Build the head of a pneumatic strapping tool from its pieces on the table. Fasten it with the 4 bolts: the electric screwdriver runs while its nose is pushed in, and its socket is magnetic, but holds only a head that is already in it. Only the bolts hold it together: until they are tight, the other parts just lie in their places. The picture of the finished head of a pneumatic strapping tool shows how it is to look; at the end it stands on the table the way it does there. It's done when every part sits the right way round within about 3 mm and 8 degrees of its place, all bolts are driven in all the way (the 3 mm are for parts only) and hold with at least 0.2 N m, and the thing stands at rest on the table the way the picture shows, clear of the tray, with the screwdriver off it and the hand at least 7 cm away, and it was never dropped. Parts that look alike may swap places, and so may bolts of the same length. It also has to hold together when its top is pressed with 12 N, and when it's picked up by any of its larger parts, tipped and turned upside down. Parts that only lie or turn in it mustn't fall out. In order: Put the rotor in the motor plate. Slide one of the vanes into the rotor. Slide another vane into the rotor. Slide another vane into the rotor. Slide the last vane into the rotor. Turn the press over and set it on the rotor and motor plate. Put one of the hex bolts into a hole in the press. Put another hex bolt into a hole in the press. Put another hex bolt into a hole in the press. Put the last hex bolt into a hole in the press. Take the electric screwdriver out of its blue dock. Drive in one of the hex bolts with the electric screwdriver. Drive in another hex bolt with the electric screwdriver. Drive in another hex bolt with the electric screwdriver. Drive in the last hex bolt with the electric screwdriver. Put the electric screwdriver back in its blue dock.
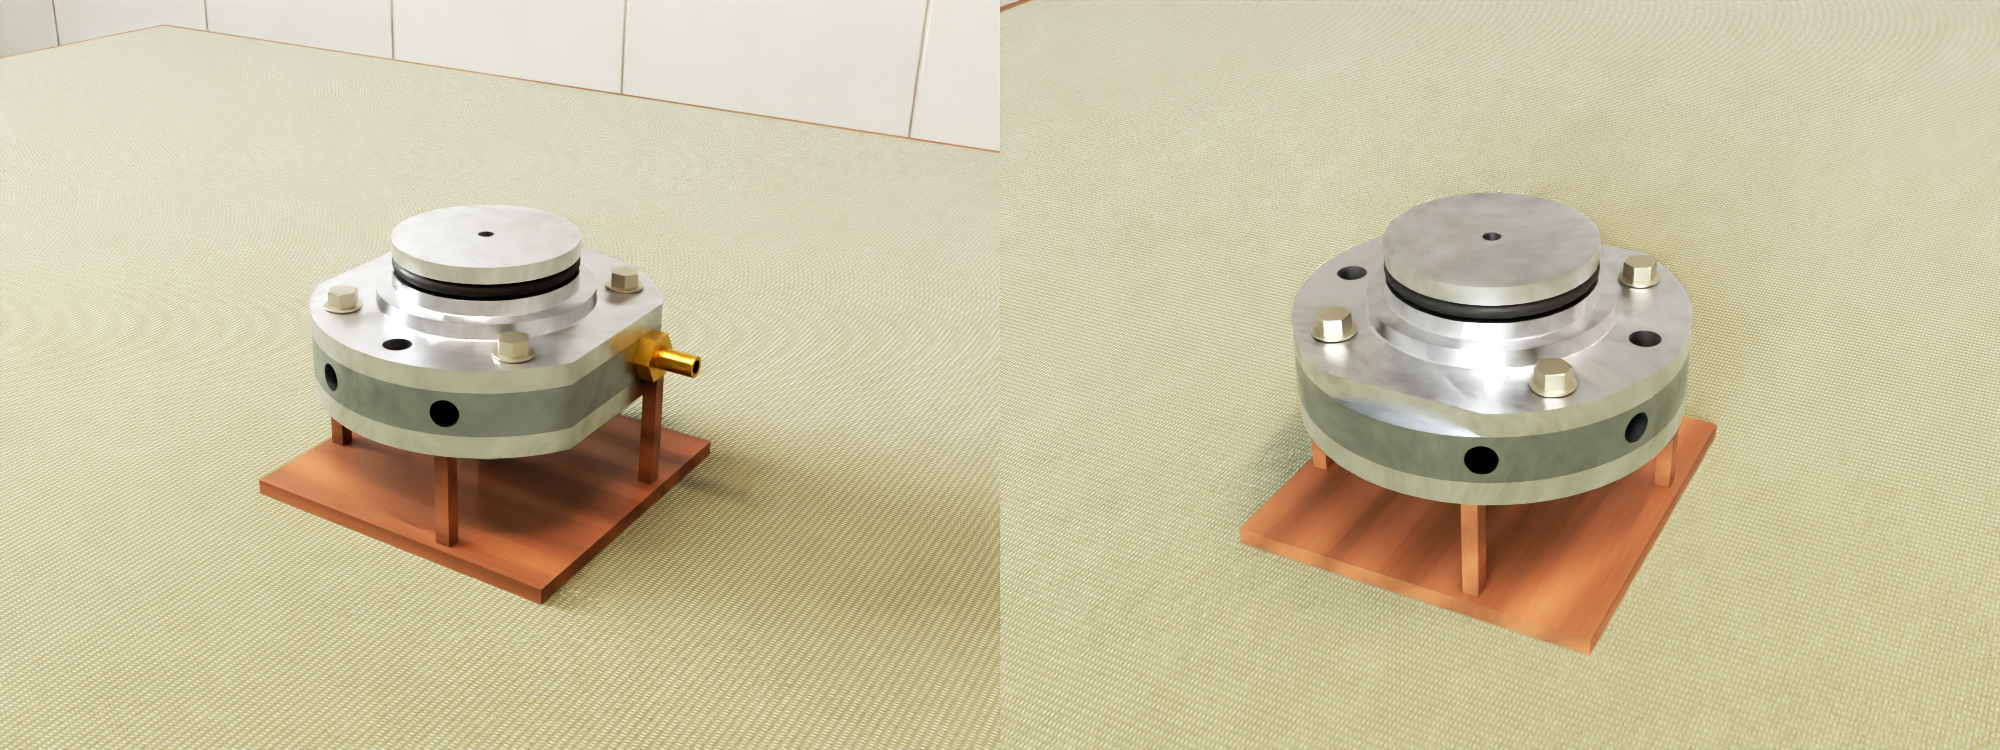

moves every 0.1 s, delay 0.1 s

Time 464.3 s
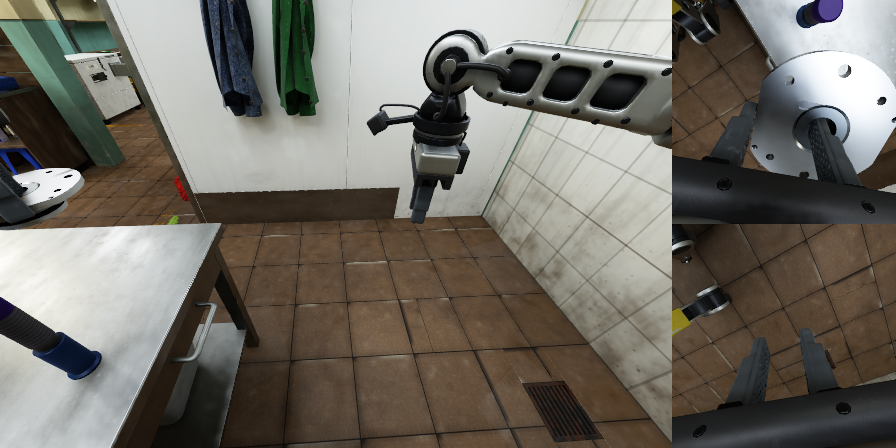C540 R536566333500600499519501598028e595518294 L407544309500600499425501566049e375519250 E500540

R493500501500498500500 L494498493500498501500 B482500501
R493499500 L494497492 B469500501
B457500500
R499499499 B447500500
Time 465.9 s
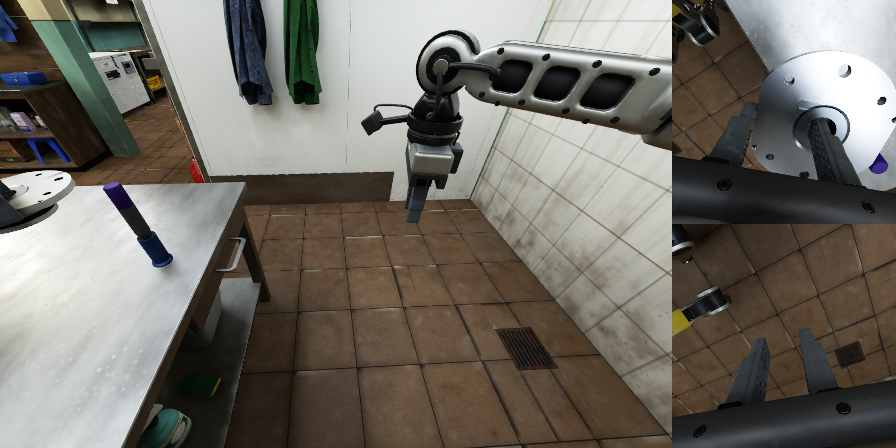C540 R534566334500600499517501598028e594518294 L406544306500600499424500565049e375520250 E500540

R482499503500495500500 L486497484501495500500e496501481 B500500539
R478499504500495500500 L484498481501495500500e496500477 B499500550
R479500504500495500500 L485502481499495501500e497500478 B499500559
R481500503501495500500 L493504488498497501500 B499500567
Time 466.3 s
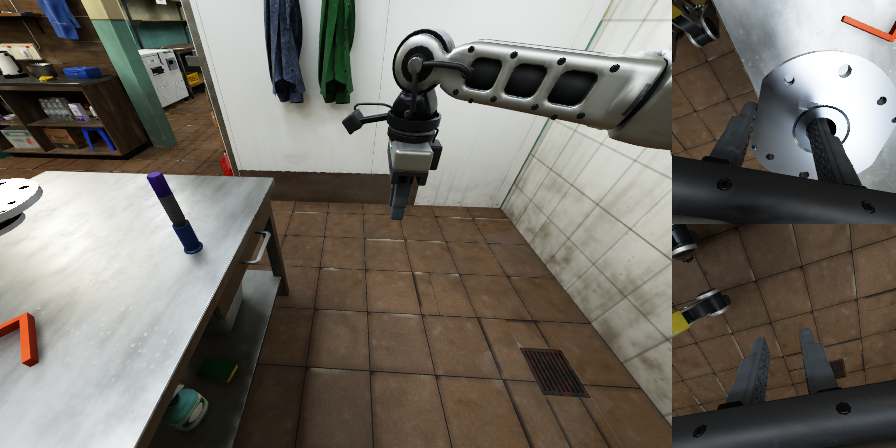C540 R526566336500600498511502599028e589518296 L400545300500600499420501559049e374521245 E500540

R483500503501496500500 L497502496499498500500 B500500572
R487500503500497500500 L498500501500498500500 B500500575
R492500501500498500500 L498498501501498501500 B500500576
R496499500 L499498500501498501500 B500500574
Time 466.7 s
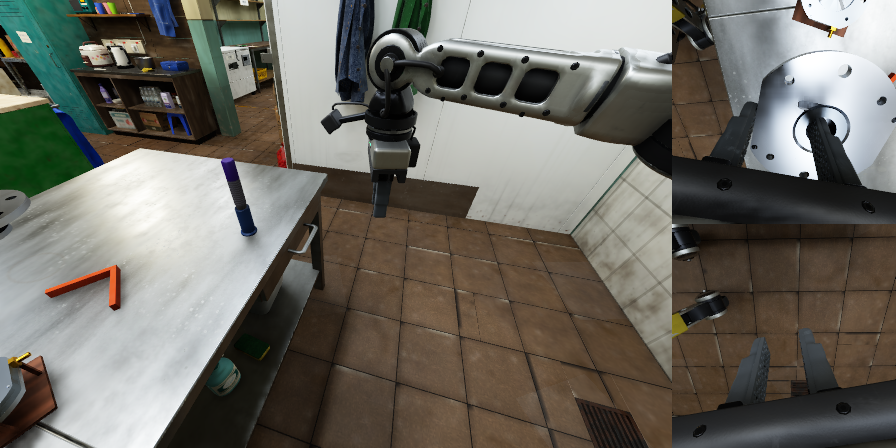C540 R519566337500600498505502600028e583518298 L398546298501600497417502556049e373522243 E500540

R500499499 L501497500 B500500570
R505500499 L502497500500501500500 B500500563
R510500499500502500500 L503497499500503501500 B500500555
R514500498500504500500 L503496499500504501500 B500500545
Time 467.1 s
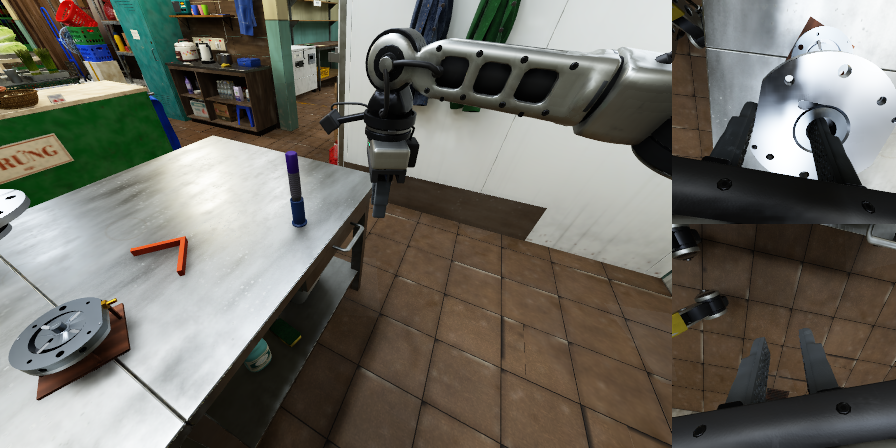C540 R521566337500600499506501600028e582518300 L399546298501600498418502557049e373522239 E500540

R517500497500504501500 L503490504502502501500 B500500533
R520500496500505501500 L508491512502503501500e503492511 B500500520
R523500495500505500500 L515495518501505501500e505491519
R522500495500505500500 L517499519500505501500 B500500501
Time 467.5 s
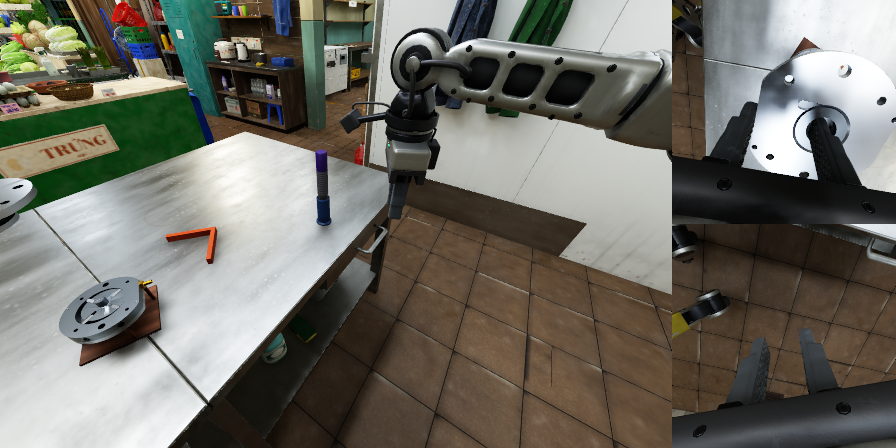C540 R528566336500600499512501599028e587518298 L401544301500600499420501560049e373520242 E500540

R517500496500504500500 L513497515501504501500e504495515 B500500501
R508500497 L506497507 B500500503
B500500504
L499498499e499504501 B500500505
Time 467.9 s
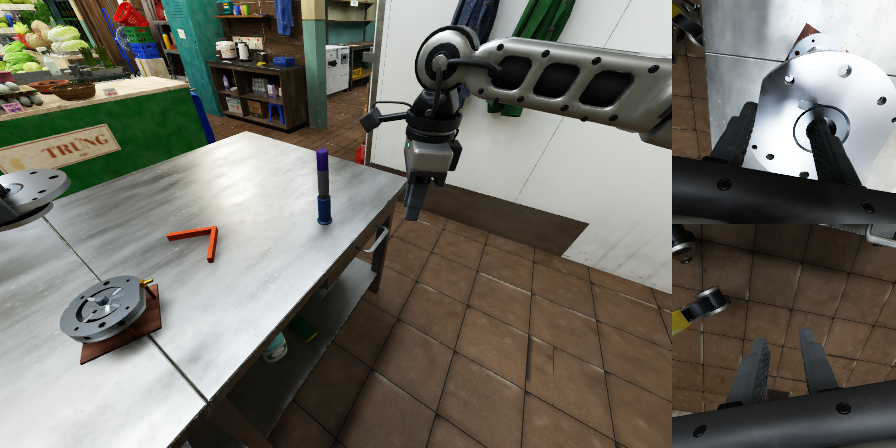C540 R533565334500600499516501599028e593518295 L405543306500600499423500564049e375517248 E500540

R500500500 B500500506
R499500500 L499499498 B500500507
R498500500 B500500508
R498500500 L499498498 B500500508
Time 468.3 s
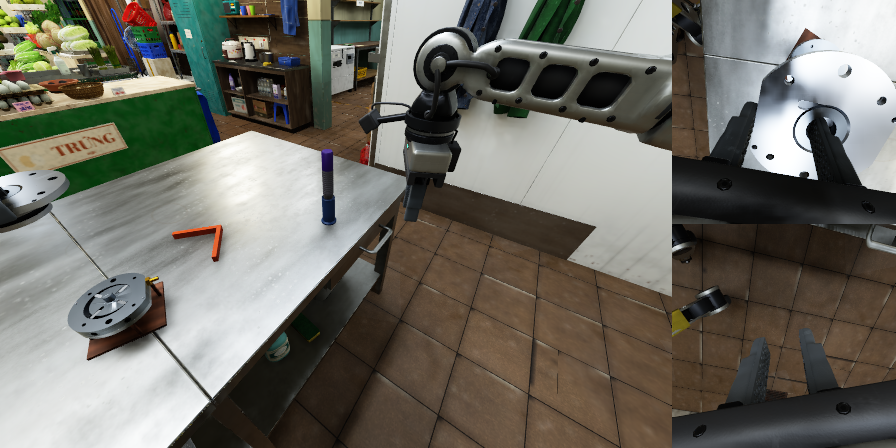C540 R533566334500600499516501599028e593518295 L405544306500600499423500564049e375519248 E500540

L499498498501499500500 B500500509
R499500501500499500500 L499498499 B500500510
R498499501 L498498499 B500500512
R498499500 L498498498 B500500512
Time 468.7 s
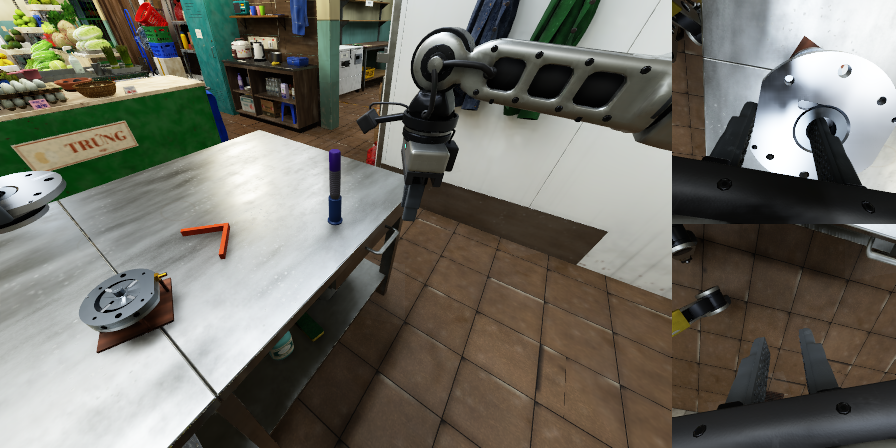C540 R532566335500600499515501599028e592518295 L404544305500600500423500563049e375519248 E500540

R498500500 B500500513
L500497499 B500500514
R499500500 L499498499500499501500 B500500514
R499500500500499500500 L499498499 B500500515
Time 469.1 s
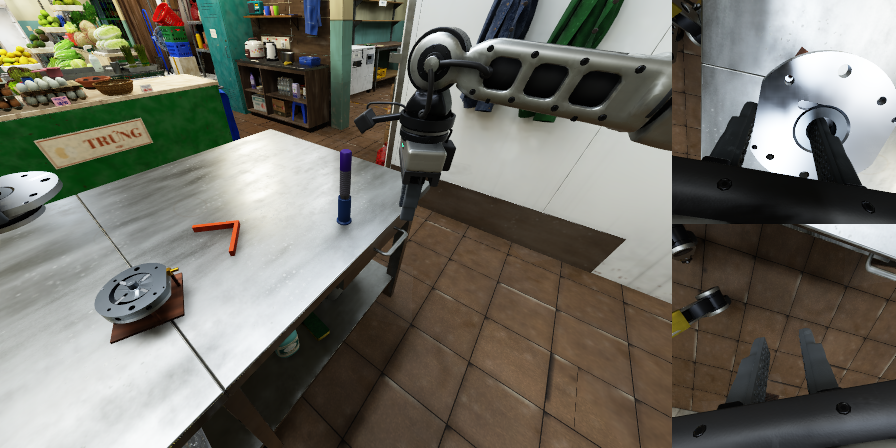C540 R531566335500600499515501599028e592518295 L404544305500600500423500563049e374520247 E500540

B500500515
R499500500 L500498499 B500500516
L499498498 B500500516
R499500500 B500500517
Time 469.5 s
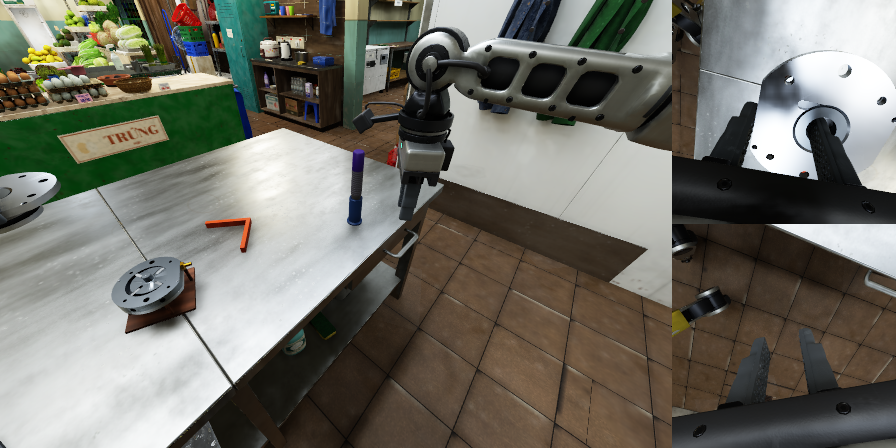C540 R531566335500600499514501599028e591518296 L403544304500600499422500563049e374520247 E500540

B500500517
R499500500 L500498499 B500500518
B500500518
B500500518
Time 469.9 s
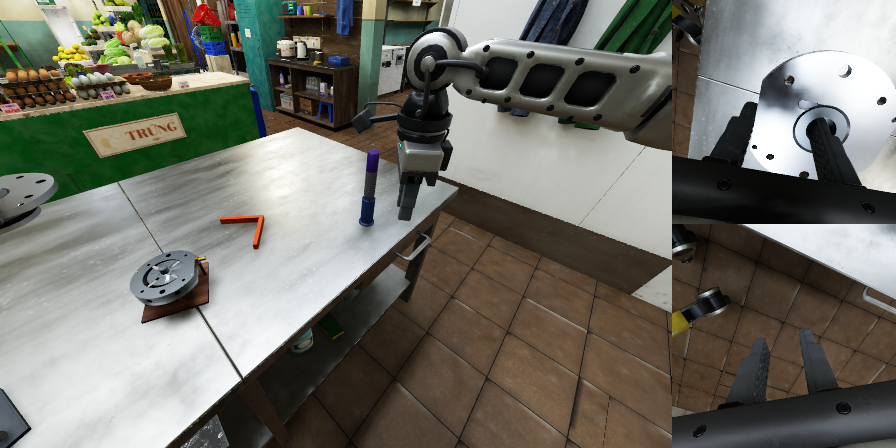C540 R530566335500600499514501599028e591518296 L403544304500600499422500563049e374520247 E500540

B500500518
L500498500 B500500518
L499498500500499500500 B500500518
B500500518
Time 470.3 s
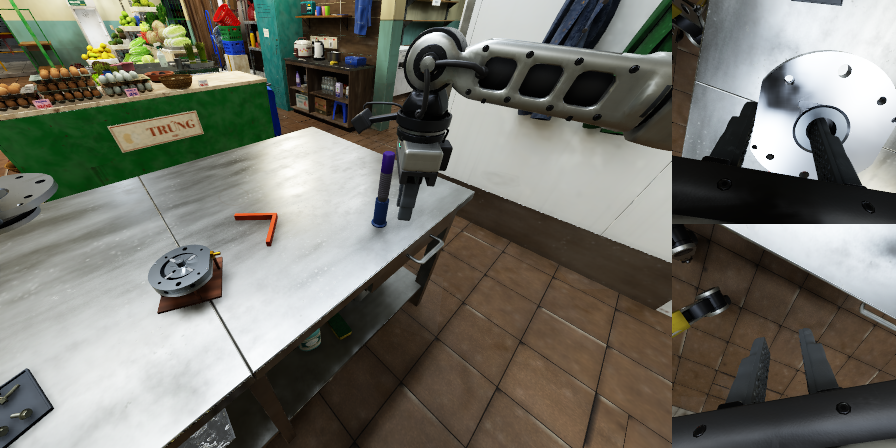C540 R530566335500600499515501599028e591518296 L403544304500600499422500563049e374520247 E500540

B500500518
B500500518
L501498500 B500500518
B500500517
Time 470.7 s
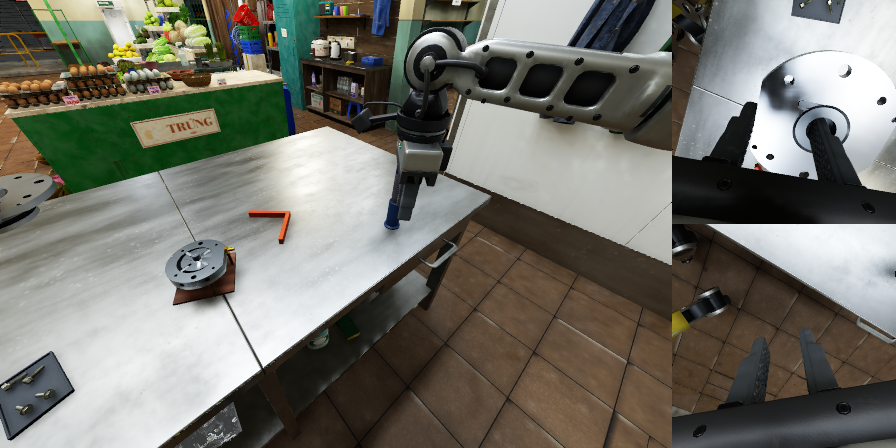C540 R530566335500600499514501599028e591518296 L403544304500600499421501562049e374521247 E500540

B500500517
R501500500 L501498500501501501500 B500500516
L501498501 B500500516
R502500499 B500500515
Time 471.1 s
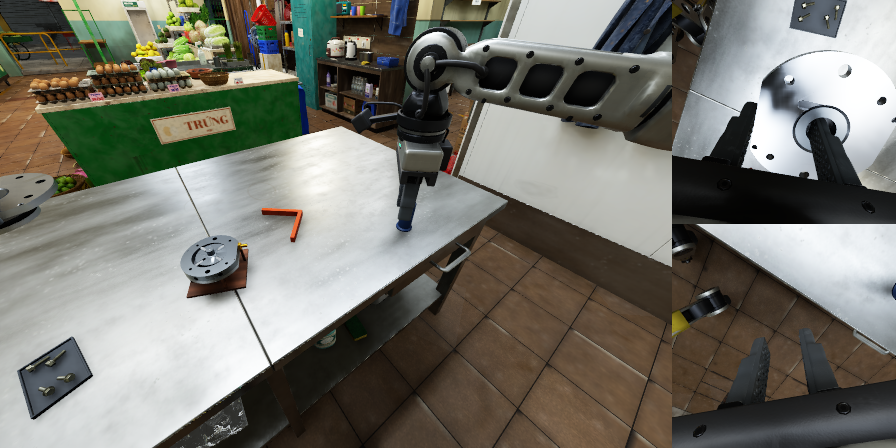C540 R530566335500600499514501599028e591518296 L403544304500600499422500563049e374520247 E500540

L501498501 B500500515
B500500514
R501499500 L501498501 B500500513
R502499500 L501498501 B500500513
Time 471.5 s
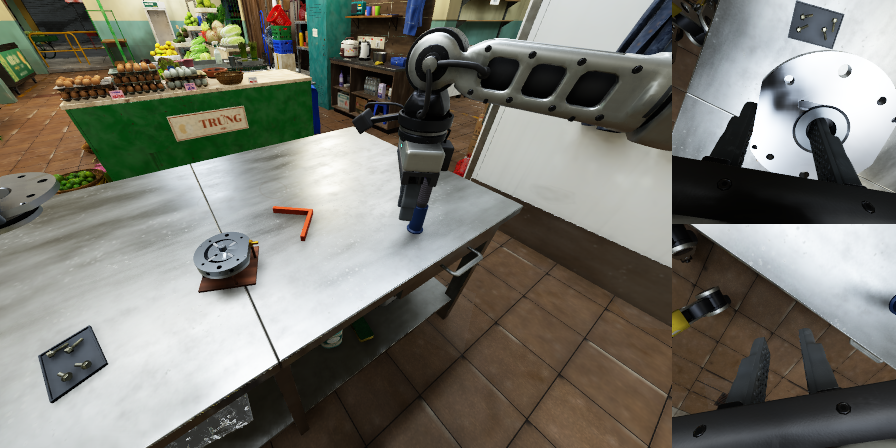C540 R531566335500600499514501599028e591518296 L403544304500600500422500563049e374520247 E500540

L501498501 B500500512
R501500499500501500500 L501498501500501500500 B500500511
R502500499 L502498501 B500500510
L502498501 B500500510
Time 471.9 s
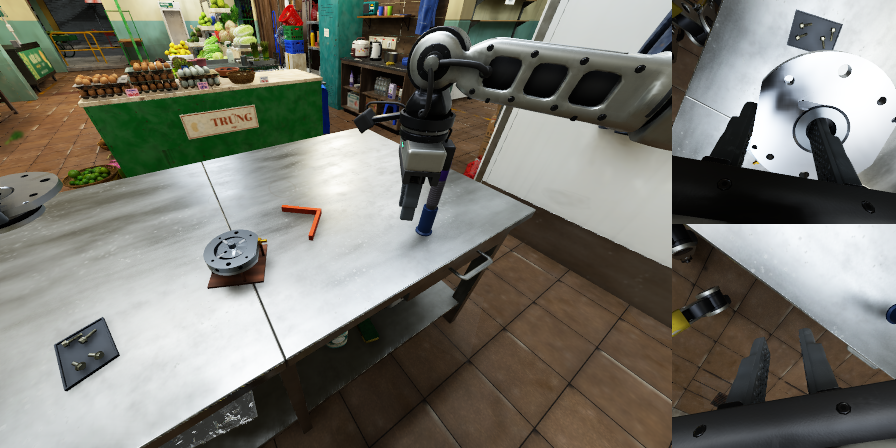C540 R531566335500600499515501599028e592518296 L404544305500600499423501563049e374520247 E500540

R502500499 L501498501 B500500509
R502500499 L501498501 B500500507
R502500499 L502498502 B500500506
R502500500500501500500 L502498502501501501500 B500500506
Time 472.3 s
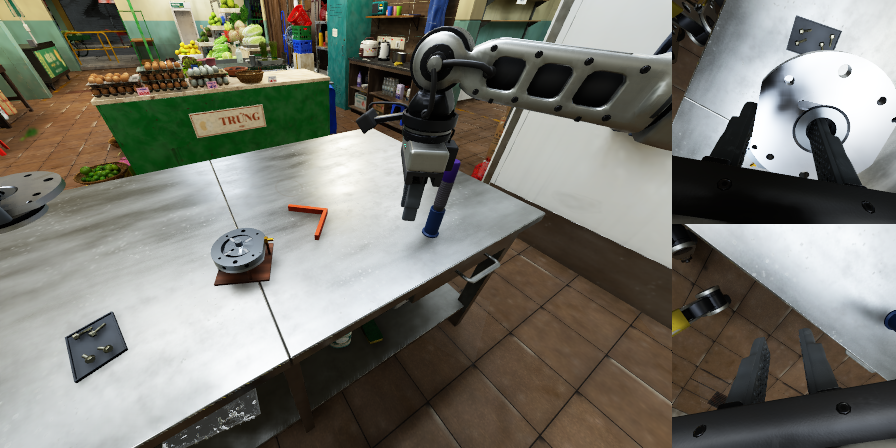C540 R532566334500600499515501599028e592518295 L404544305500600499423501563049e375520247 E500540

R502500500 L501498501 B500500505
R502500499 L501498501 B500500503
R503500499 L502498502 B500500502
R503500499 L502497502500501500500
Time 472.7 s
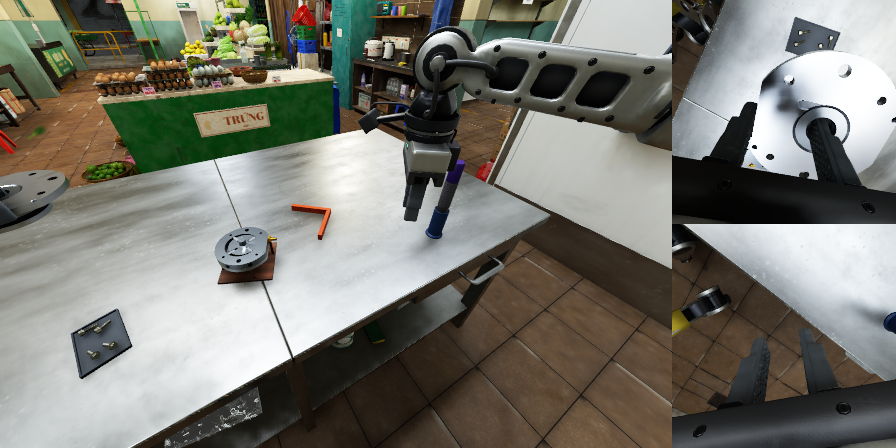C540 R533566334500600499516501599028e593518295 L405544306500600500423500564049e375519248 E500540

R502500499500501500500
L501498500 B500500502
R500500500 L500498500 B500500504
R498500501500499500500 L499498499 B500500506
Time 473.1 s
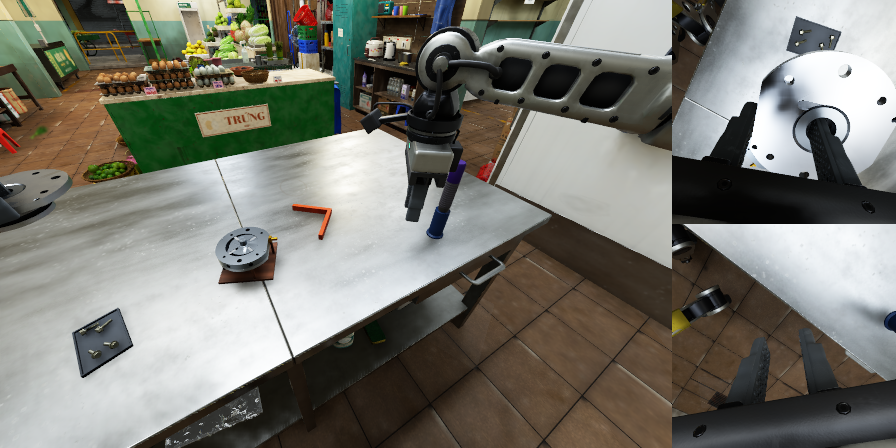C540 R534566334500600499517501599028e593518295 L405544306500600499424501565049e375519249 E500540

R497500501 L498498497501499501500 B500500508
R497500500 L497498497 B500500510
R497500500500499500500 L497498497500499500500 B500500511
R497500501 L498498497500499500500 B500500512
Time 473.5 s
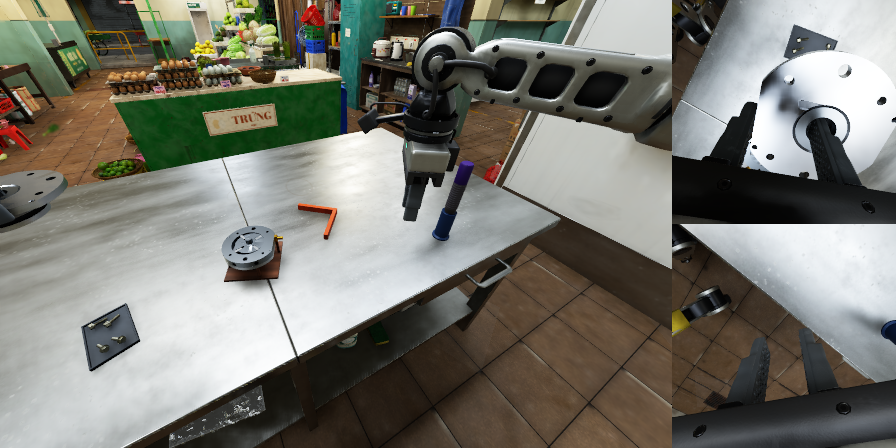C540 R532566334500600499516501599028e593518295 L404544305500600500423500564049e375519248 E500540

R497500501 L498498497 B500500514
R497499500500499500500 L498498498501499501500 B500500515
R497499500 L498498498 B500500516
L499498498 B500500517
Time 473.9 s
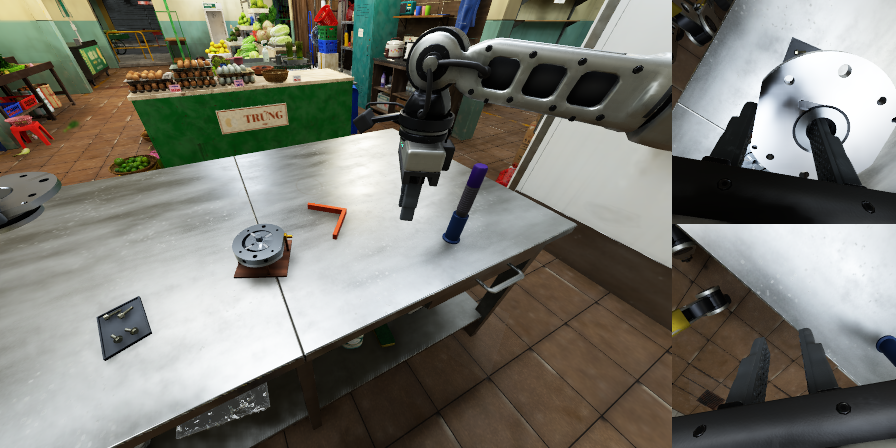C540 R531566335500600498515501599028e592518296 L403544304500600500422500563049e374520247 E500540

R499500501 L499498498 B500500518
B500500517
B500500517
B500500517
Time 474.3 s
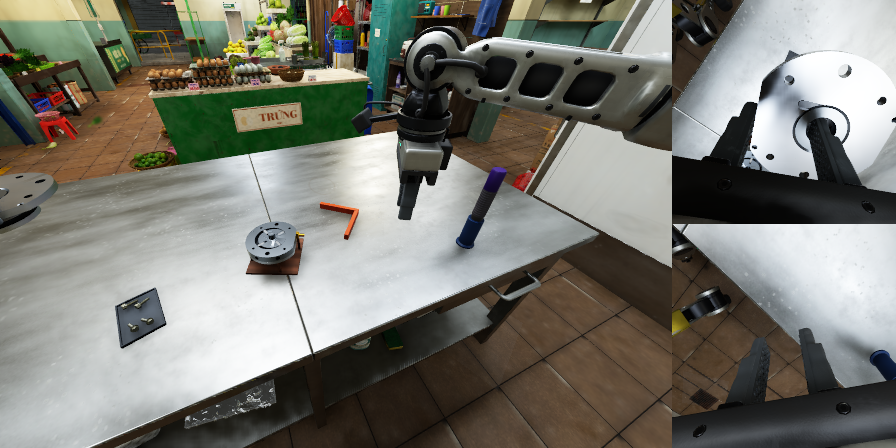C540 R531566335500600499515501599028e591518296 L403544304500600500422500563049e374521247 E500540

B500500516
R501500499 L501498501 B500500515
L502498501 B500500514
R502500499 L502498501 B500500513
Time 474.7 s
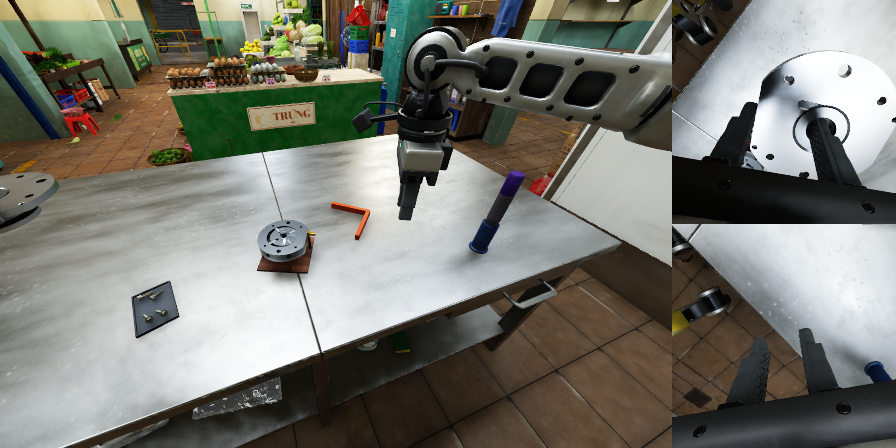C540 R531566335500600499515501599028e591518296 L403544304500600500422500563049e374521247 E500540

R503500499 L502498502 B500500511
R503500499500501501500 L502498502500501500500 B500500509
R503500499 L503498503 B500500507
R504500499500501500500 L503498503 B500500506
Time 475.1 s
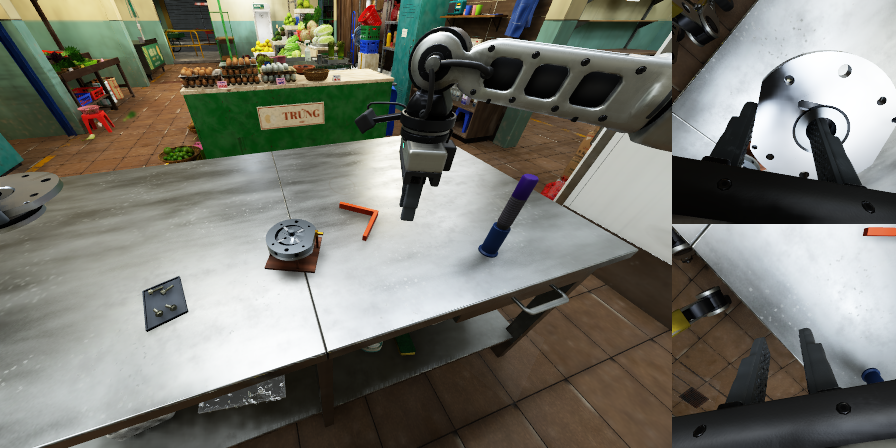C540 R532566334500600499515502599028e592518296 L404544305500600499423501563049e374520247 E500540

R504500499 L502498503501501501500
R504499499 L502498502 B500500502
R502499499 B500500507
R496500501 L498498496500499500500 B500500519
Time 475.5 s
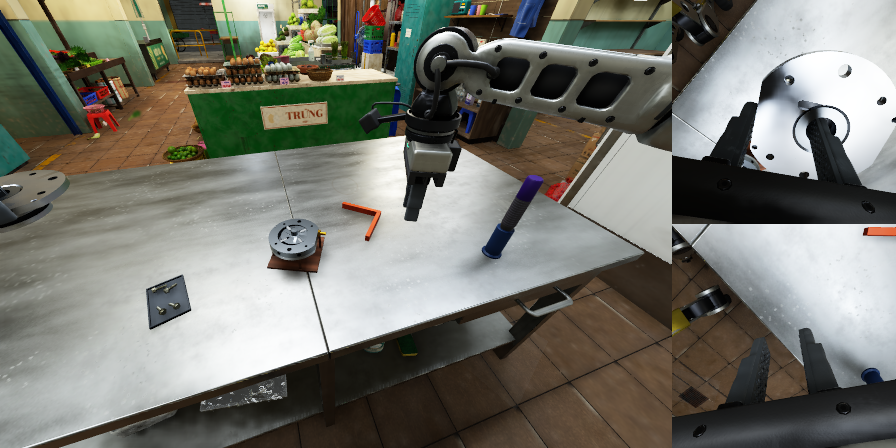C540 R533566334500600499516501599028e593518295 L405544306500600500423500564049e375519248 E500540

R487500503500497500500e489496505 L490498489500497500500 B500500532
R480500504500495500500 L485498484501495500500e496503481 B500500545
R478499504500495500500 L484498481501495501500e496499476 B500500555
R479500504500495500500 L489504483498496500500e497500482 B500500564
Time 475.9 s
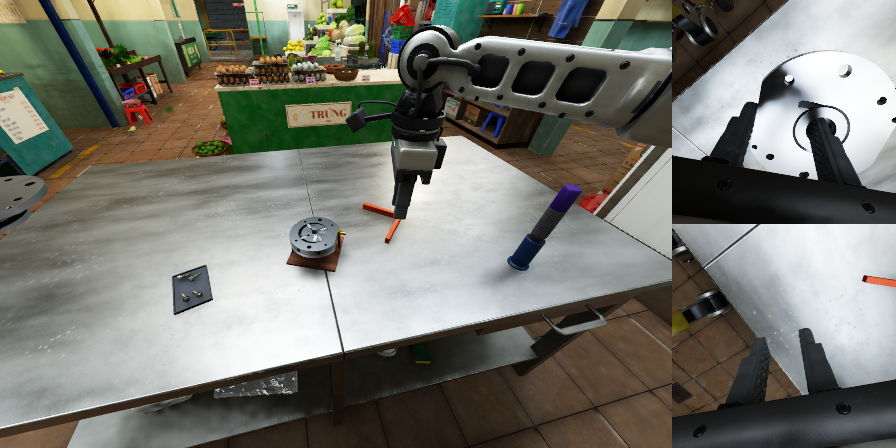C540 R526566336500600498510502599028e587517298 L400544300500600500420500559049e373521241 E500540

R482500503501496500500 L495505492498497500500 B500500570
R486501503501496500500 L497502499499497501500 B500500574
R490500502 L498498501501498501500 B500500575
R494499501500499500500 B500500574
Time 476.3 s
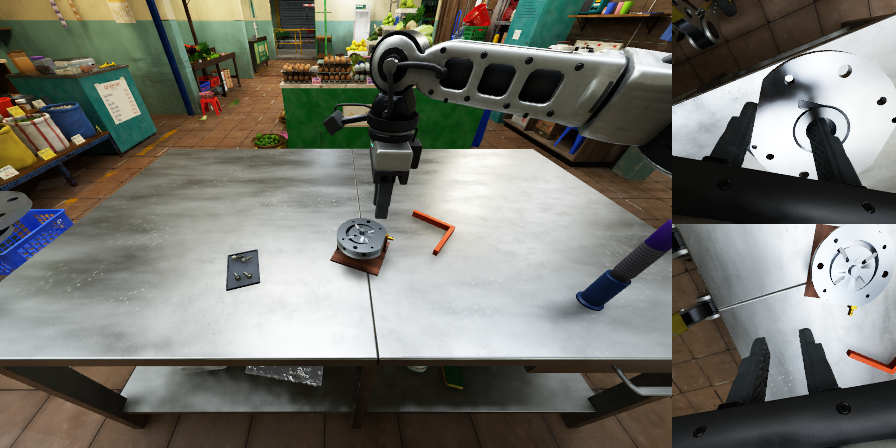C540 R520566337500600499505501600028e584517298 L398547298500600497417502556049e373522243 E500540

R499499500 B500500570
R504500499 L501497500 B500500564
R509500498500502500500 L503496499500502501500 B500500556
R513500498500503500500 L504496499500503501500 B500500546
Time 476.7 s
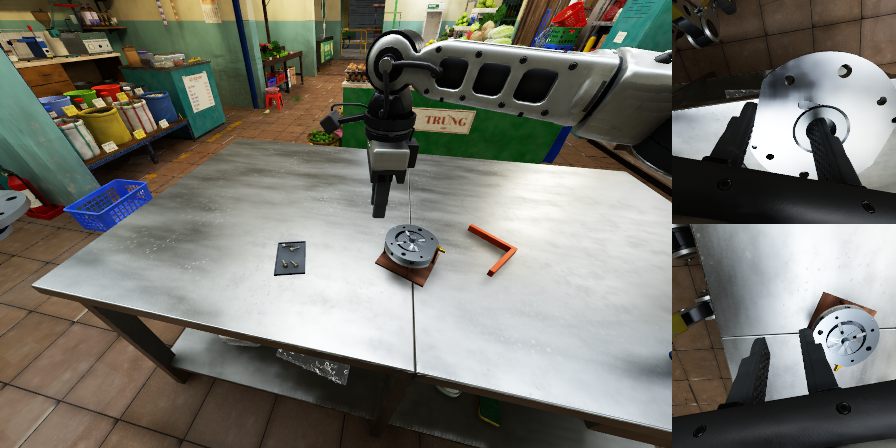C540 R520566337500600498505502600028e583517299 L398547298501600498417502556049e373523242 E500540

R517500497501504500500 L503490503502502501500 B500500534
R520500496501505500500 L508491511502503501500e503492510 B500500521
R523500495500505501500 L514495518501505501500e505491518
R523500495499505501500 L517499520500506501500e505492521
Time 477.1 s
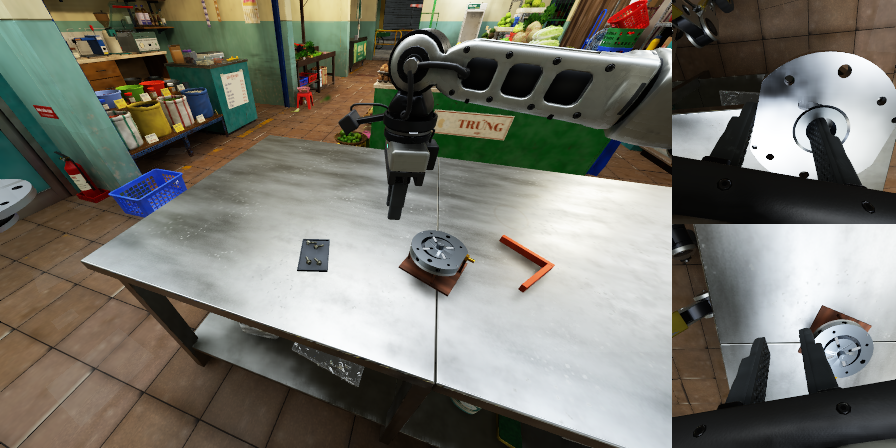C540 R527566336500600499512501599028e587517298 L401544301500600499420501560049e373520241 E500540

R518500495499505500500 L514498516501504500500
R510500496 L508498508501502500500e502498510
hold
R501500500 L500498501
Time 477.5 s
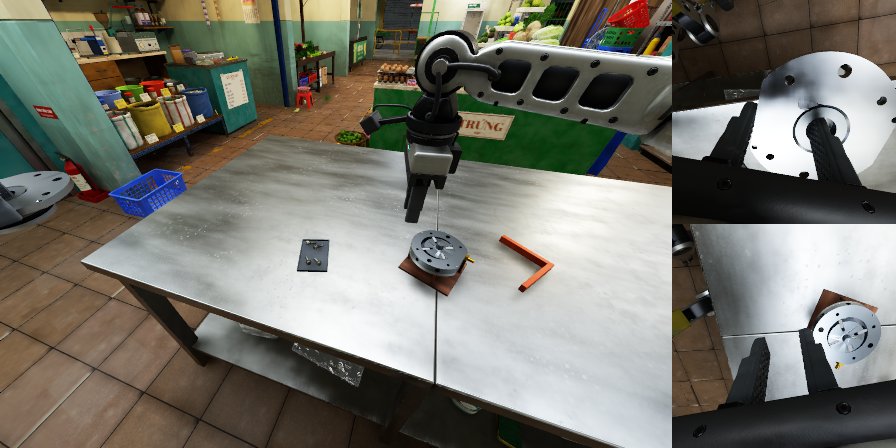C540 R534566334500600499517501599028e593518295 L406545306500600499423501564049e375518248 E500540

Le500503502
hold
R501499500
L501498500
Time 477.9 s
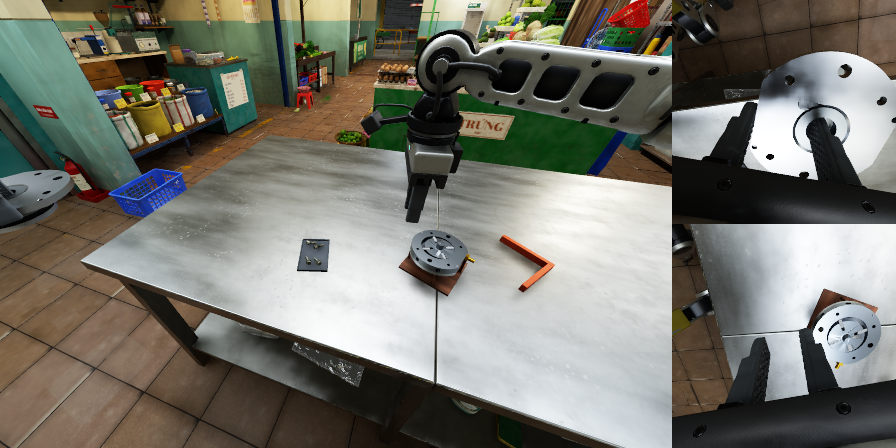C540 R534566334500600498517502599028e593518295 L406544307500600499423501564049e375519249 E500540

R500500500 L500500500500500500500
L500500500
hold
hold
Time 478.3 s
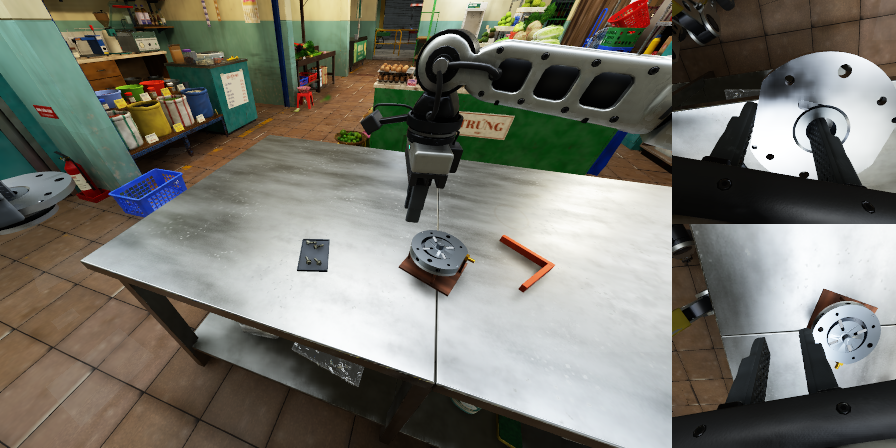C540 R534566334500600498517502599028e593518295 L406545307501600499423501564049e375519249 E500540

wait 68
R500500499500500500503 L501498500
R498501499500502503500 L506500501500499497500
R495502499500504506511 L514502502500498493500
R490505498499507511500 L525506506500497488500
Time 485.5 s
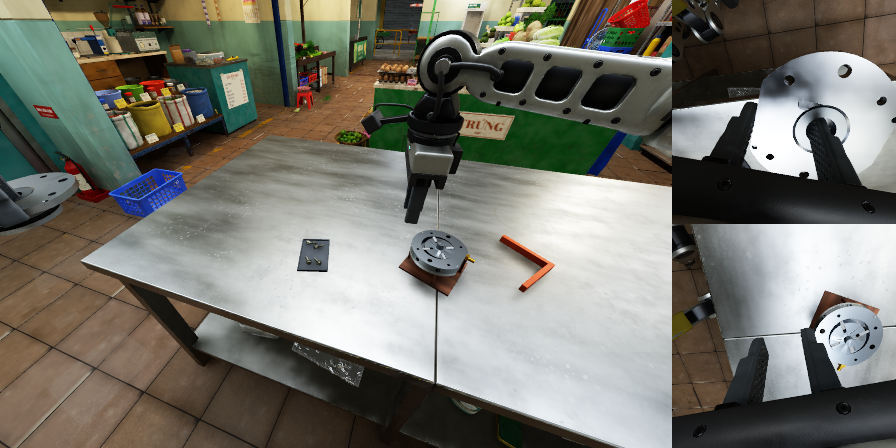C540 R533566334497600498519502598040e594518295 L407545307504600499423504563049e375519249 E500540

R484506497499509516513 L535510509500497482500
R479508497498512521500 L543513512500496477500
R477508496496513524512 L547513513499494474500
R476507496495514525500 L549513513498494473500
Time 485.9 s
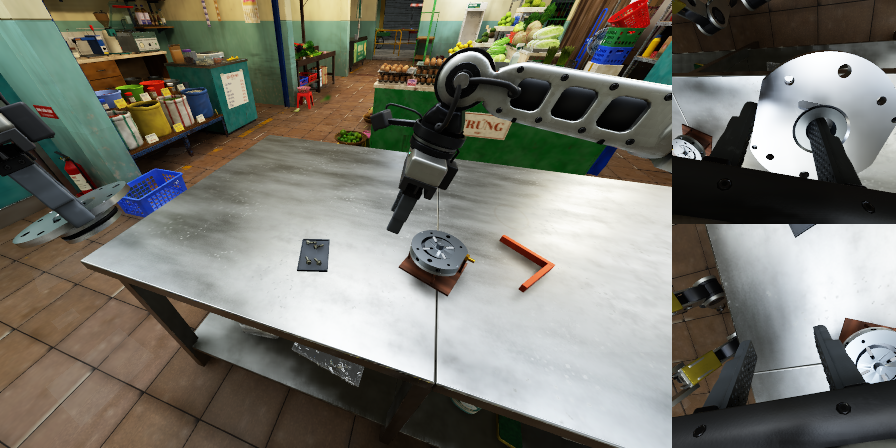C540 R525569333472596498532511594065e599524293 L423551311533594499424527559049e375521250 E500540

R475506497494514525513 L550513513498495473500
R475506496493513525500 L549513513497495473500e501505507
R476506495492512525513 L548513513497495473500
R477506496491511525500 L548513513496495473500
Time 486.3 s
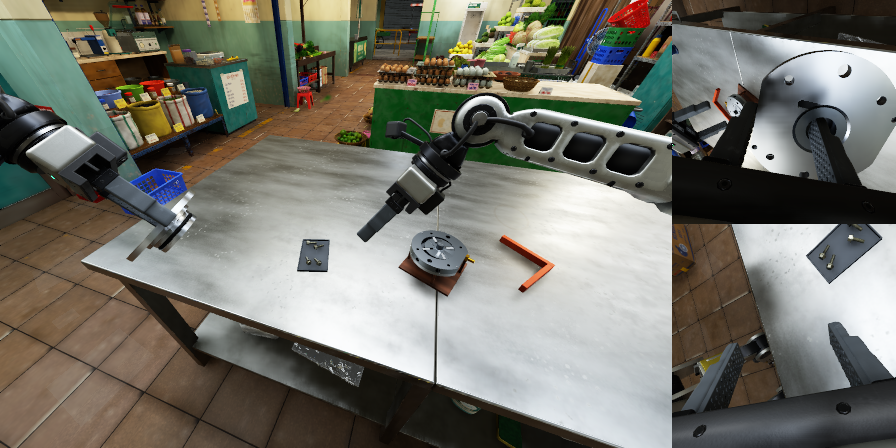C540 R515573331439579498542534584090e605534289 L444558317568574498437559551049e375525253 E500540

R478505497490510524509 L548513513496496472500
R479503497489509525500 L547512513496497472500
R480502497488508525503 L546511512495497473500
R482501498487507525500 L544509511495497473500
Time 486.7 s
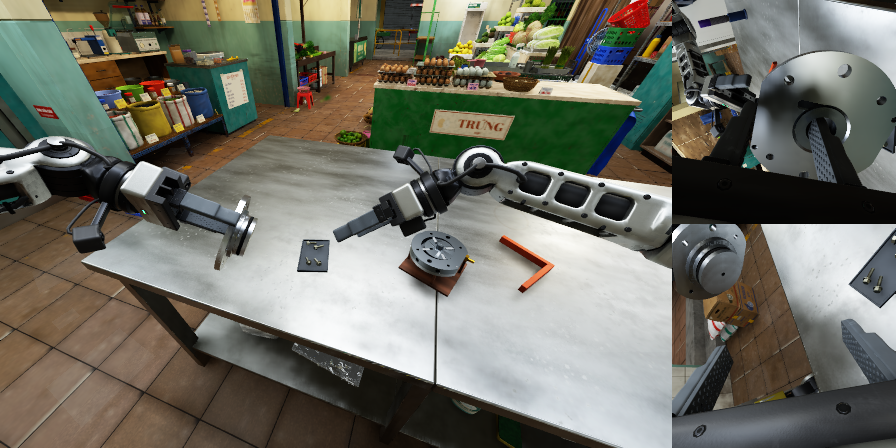C540 R505575329414551499536562570104e608547285 L465564323591540498464582544049e377530261 E500540

R484498499487505525500 L541507510495498473500e515527527
R487497500488504522500e493532493 L534504508495499475500
R490496500490503518500 L527500505496499479500
R493496500493502513500 L517496501497499485500
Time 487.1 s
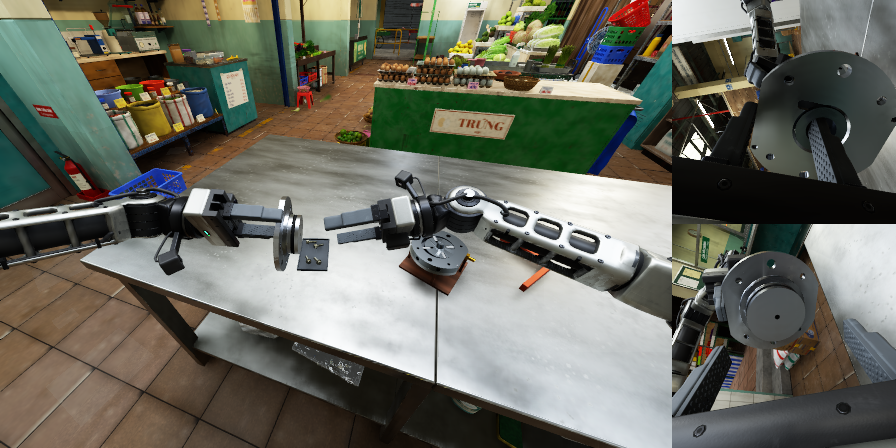C540 R499573329402519499516582554103e606561281 L481566327600504499497593536049e383540272 E500540

R496499499496501508500 L509496499498500490500
R499499500 L504496499
hold
R500499500500500500500
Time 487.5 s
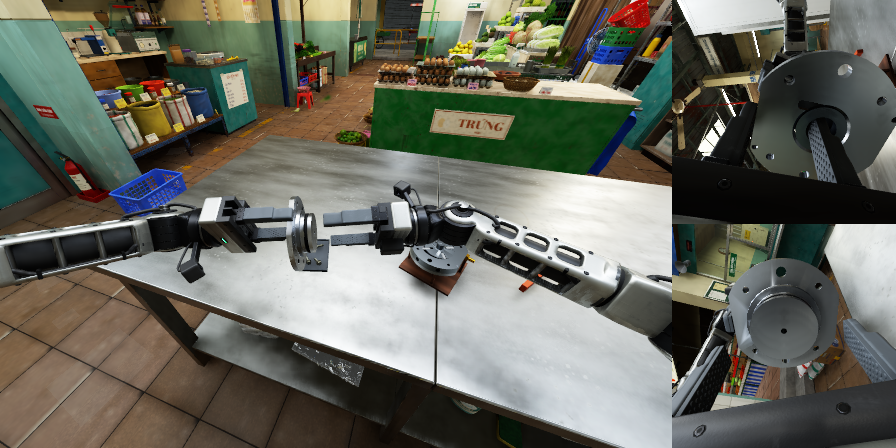C540 R497573329400509500508586550103e604567280 L485566327600493499507594534049e386546275 E500540

hold
L500499500
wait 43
R500500499500500500495
R498500499
R495501499500501501487
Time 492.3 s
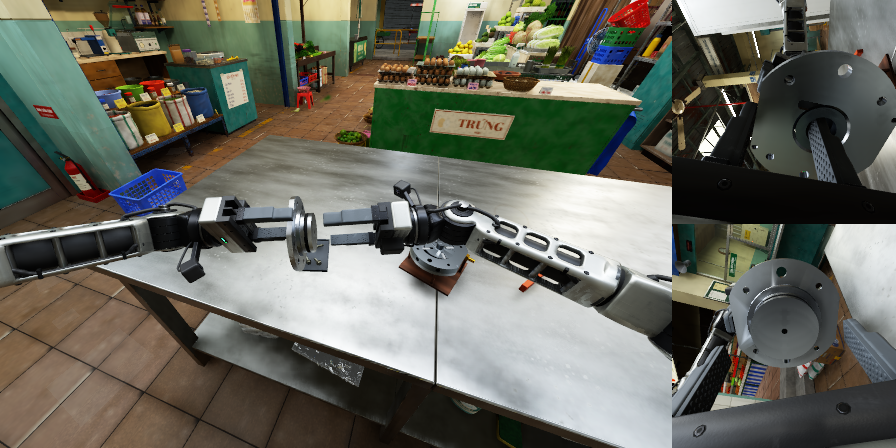C540 R497572329400509500508586550102e604567280 L485566327600493499507594534049e386546275 E500540

R490501500
R487501501500501501497
R487500501
R488500500
